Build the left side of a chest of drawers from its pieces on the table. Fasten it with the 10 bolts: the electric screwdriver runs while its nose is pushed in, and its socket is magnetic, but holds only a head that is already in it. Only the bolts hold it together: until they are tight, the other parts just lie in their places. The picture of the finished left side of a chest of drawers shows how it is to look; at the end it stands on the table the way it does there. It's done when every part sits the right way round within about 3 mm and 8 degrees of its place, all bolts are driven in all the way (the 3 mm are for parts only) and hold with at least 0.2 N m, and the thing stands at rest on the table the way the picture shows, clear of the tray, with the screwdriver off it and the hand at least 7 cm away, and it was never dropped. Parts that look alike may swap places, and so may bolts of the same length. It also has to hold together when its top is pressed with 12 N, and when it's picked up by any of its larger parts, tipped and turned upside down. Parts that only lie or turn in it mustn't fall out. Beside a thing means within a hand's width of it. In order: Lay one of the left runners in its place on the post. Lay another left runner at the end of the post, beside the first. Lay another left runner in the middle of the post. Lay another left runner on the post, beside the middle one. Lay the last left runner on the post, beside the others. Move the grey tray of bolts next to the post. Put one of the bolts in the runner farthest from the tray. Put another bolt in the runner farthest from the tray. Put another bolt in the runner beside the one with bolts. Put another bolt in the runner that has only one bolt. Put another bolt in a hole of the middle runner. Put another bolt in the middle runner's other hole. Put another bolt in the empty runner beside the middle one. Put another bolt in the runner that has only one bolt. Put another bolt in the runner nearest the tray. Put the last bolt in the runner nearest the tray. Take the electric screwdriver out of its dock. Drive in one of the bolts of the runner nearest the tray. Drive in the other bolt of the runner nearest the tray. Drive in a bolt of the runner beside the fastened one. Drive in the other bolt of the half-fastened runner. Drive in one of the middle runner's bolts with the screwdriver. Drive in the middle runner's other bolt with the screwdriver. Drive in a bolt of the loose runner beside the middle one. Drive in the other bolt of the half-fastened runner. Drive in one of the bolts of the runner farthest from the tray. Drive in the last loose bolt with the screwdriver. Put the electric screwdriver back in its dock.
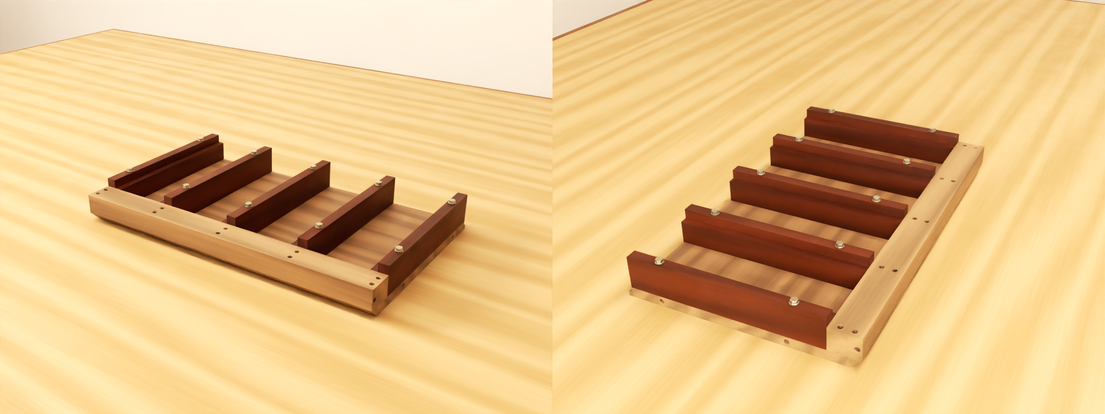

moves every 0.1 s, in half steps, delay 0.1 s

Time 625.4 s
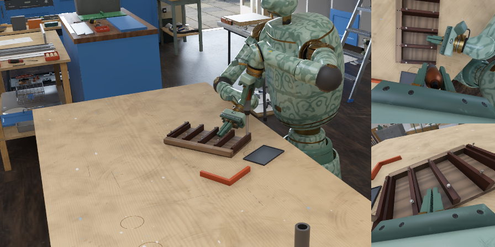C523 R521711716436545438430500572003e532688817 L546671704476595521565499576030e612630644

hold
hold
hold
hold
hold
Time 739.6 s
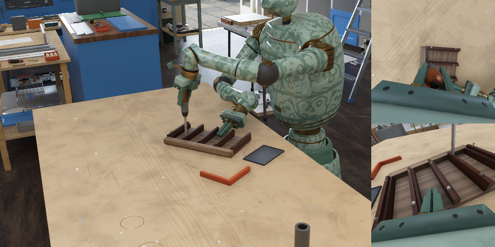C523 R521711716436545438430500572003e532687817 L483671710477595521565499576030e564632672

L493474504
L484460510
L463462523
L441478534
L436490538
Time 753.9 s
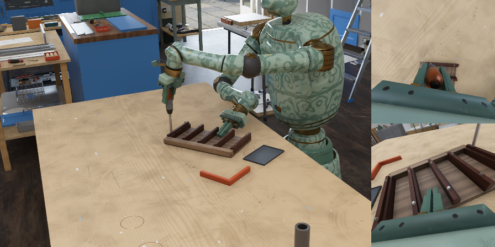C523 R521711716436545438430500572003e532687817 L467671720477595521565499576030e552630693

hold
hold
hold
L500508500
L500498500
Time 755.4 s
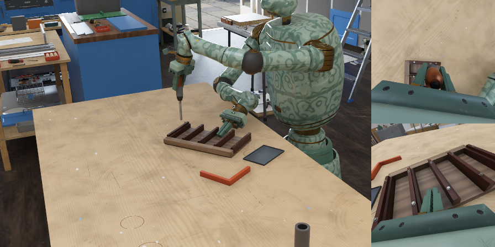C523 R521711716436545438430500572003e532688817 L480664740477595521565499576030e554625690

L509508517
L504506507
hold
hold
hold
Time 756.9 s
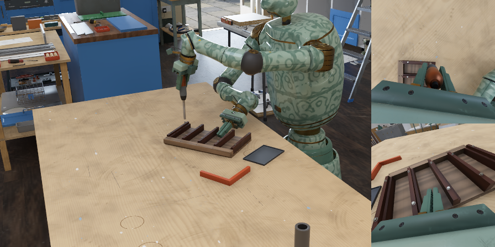C523 R521711716436545438430500572003e532688816 L482665744477595521565499576030e553626690

hold
hold
hold
hold
hold
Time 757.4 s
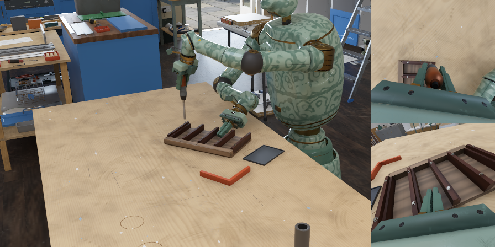C523 R521711716436545438430500572003e532688816 L482665744477595521565499576030e553626690

hold
hold
hold
hold
hold
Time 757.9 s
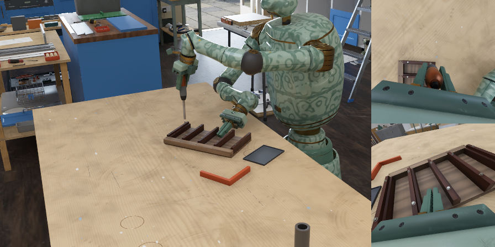C523 R521711716436545438430500572003e532688816 L482665744477595521565499576030e553626690

L500500500
L500504500
L500506500
L501508499
L501508499
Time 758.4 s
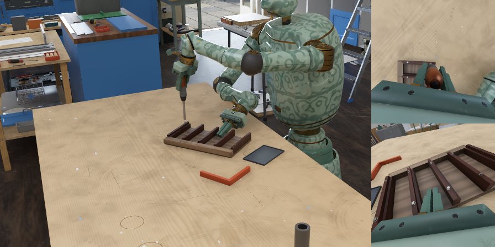C523 R521711716436545438430500572003e532688816 L481666744477595521565499576030e553627690

L501506499
L500504500
hold
hold
hold
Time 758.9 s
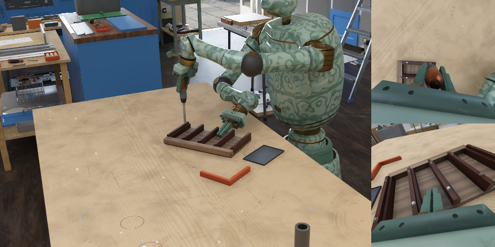C523 R521711716436545438430500572003e532688816 L481668744477595521565499576030e553628690

hold
hold
hold
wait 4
L500500500
L500504500
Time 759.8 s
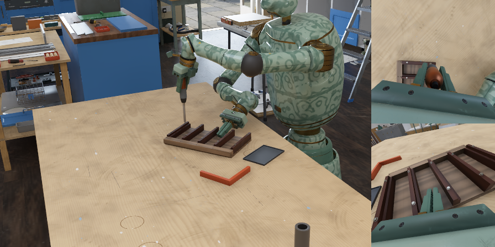C523 R521711716436545438430500572003e532688816 L481668744477595521565499576030e553628690

L500508500
L500512500
L500514500
L500514500
L500512500
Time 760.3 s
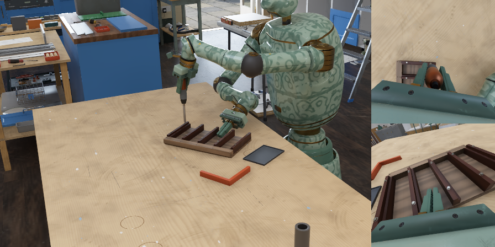C523 R521711716436545438430500572003e532688817 L482669744477595521565499576030e553628690

L500512500
hold
hold
hold
hold
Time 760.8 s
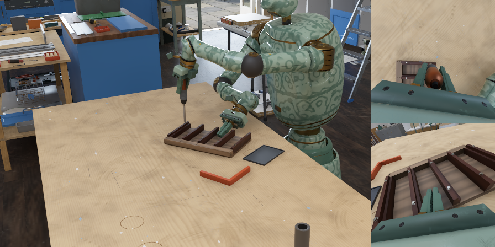C523 R521711716436545438430500572003e532688816 L482670744477595521565499576030e553629690

hold
L500510500
hold
hold
hold
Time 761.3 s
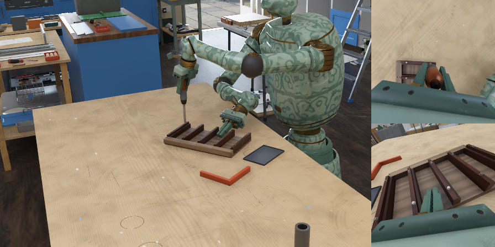C523 R521711716436545438430500572003e532688816 L482670744477595521565499576030e553629690

hold
L500510500
hold
hold
hold
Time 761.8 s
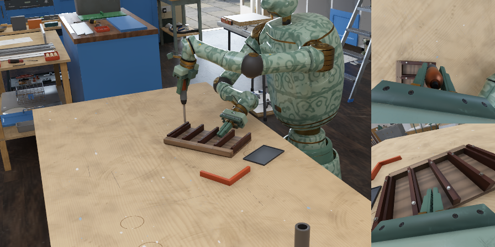C523 R521711716436545438430500572003e532688816 L482670744477595521565499576030e553629689

L500510500
hold
hold
L499510499
hold
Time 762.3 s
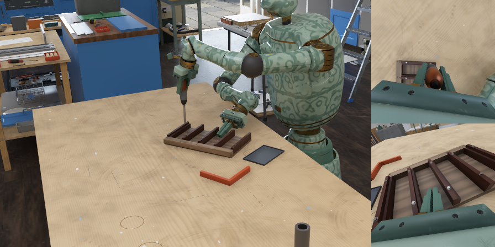C523 R521711716436545438430500572003e532688816 L482670744477595521565499576030e553629689

L500510500
hold
L500510500
hold
hold
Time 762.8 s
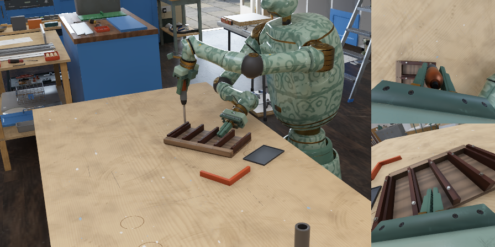C523 R521711716436545438430500572003e532688816 L482670744477595521565499576030e553629689

hold
L500510500
hold
hold
hold
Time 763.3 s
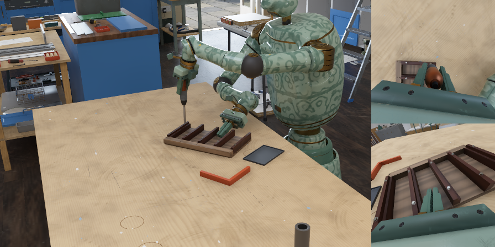C523 R521711716436545438430500572003e532688816 L482670744477595521565499576030e553629689

L499512501
hold
L500510500
hold
hold
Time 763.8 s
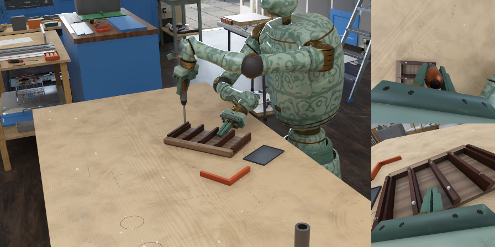C523 R521711716436545438430500572003e532688816 L482671744477595521565499576030e553629689

hold
hold
hold
L500510500
hold
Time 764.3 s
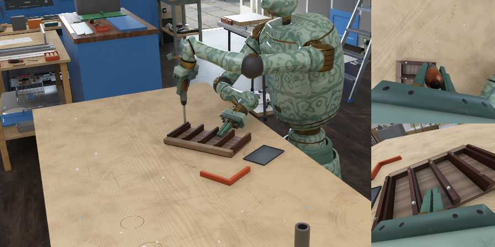C523 R521711716436545438430500572003e532688816 L482671744477595521565499576030e553629689

hold
L500510500
hold
hold
L500510500
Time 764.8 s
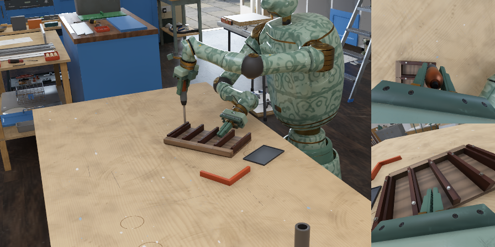C523 R521711716436545438430500572003e532688816 L482671744477595521565499576030e553629689

hold
L499510501
hold
hold
L500510500
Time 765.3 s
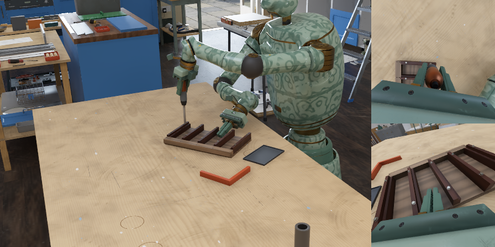C523 R521711716436545438430500572003e532688816 L482671744477595521565499576030e553629690

hold
hold
hold
hold
hold
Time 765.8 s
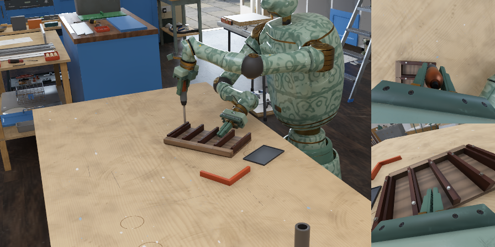C523 R521711716436545438430500572003e532688816 L482671744477595521565499576030e553629689

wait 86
L500506500
L500498500
L500486500
L500472500
L500460500
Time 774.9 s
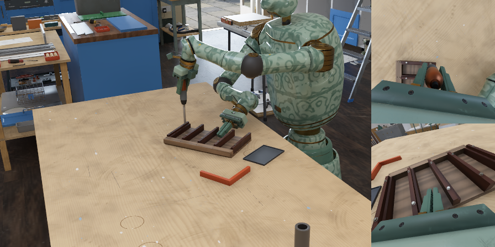C523 R521711716436545438430500572003e532688817 L481668744477595521565499576030e553628690

L501464501
R501502501 L500480500
R501490501
R500466503
R499436504
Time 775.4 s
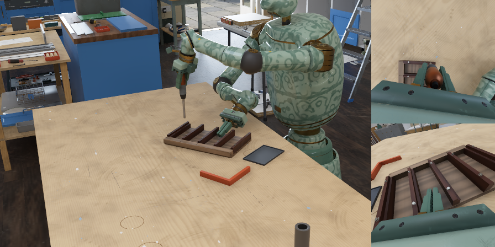C523 R521706716436546438430500572003e531687816 L481664744477595521565499576030e553625690

R494424517501502496500e484482501
R487424538503504492500
R482436561504506484540
R479452578506508477540 L501498501
R478468588508512472540
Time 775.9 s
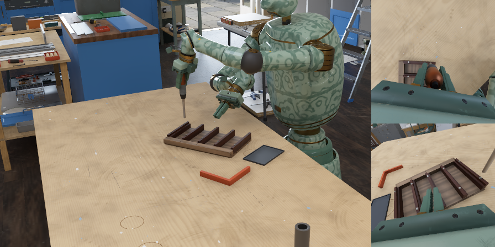C523 R518690728440555442433506574036e527685822 L481664744477595521565499576030e553625690

R476480592510514467514
R473488595511516466500
R472496596511516466500
R472498596513518467500
R473498598514518469500
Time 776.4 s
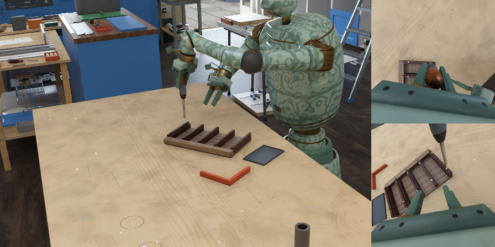C523 R511686756454578456449517584050e525684836 L481663744477595521565499576030e553625690

R473498598514518469500
R473498598515520467500
R475496599517522469500
R475496599517522472500
R475496599517522472500
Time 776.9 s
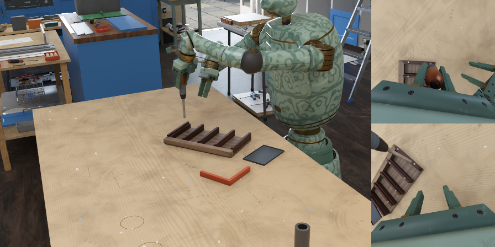C523 R505685779469591472468517593050e519671856 L481664744477595521565499576030e553625690

R475494599518522470500e497444571
R476494600520522472500
R476494600520522474500
R476494600520524474500
R475492599520522477500
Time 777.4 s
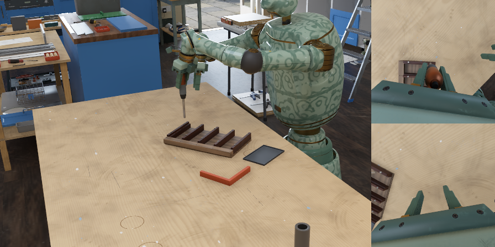C523 R499683805489599492490507599050e521656873 L481664744477595521565499576030e553625690

R476492595515516482500
R478492588511512489500
R479494575507508493500e523486537
R485496552
R492498531
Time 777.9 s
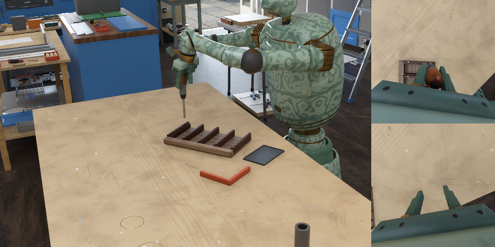C523 R493682826500600501500499600050e526649884 L481664744477595521565499576030e553625690

hold
hold
hold
hold
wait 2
B500505500
